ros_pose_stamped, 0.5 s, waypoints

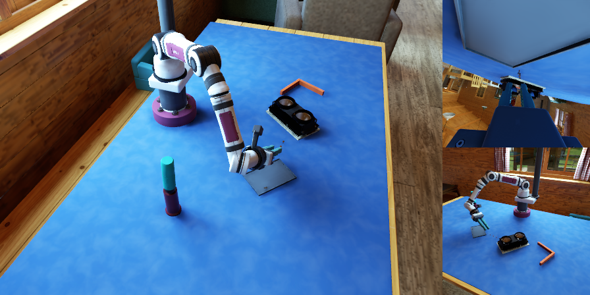R 421 -124 49, 29 82 -49, -96 25 -15, 16. Camera 486 -901 814, -22 67 -71, 95 31 0
pose: {position: {x: 0.4212, y: -0.1238, z: 0.0494}, orientation: {x: -0.557, y: 0.659, z: 0.256, w: 0.436}}
gripper: {position: 0.0160}

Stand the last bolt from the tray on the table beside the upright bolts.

pose: {position: {x: 0.4193, y: -0.1664, z: 0.0606}, orientation: {x: -0.762, y: 0.543, z: 0.181, w: 0.303}}
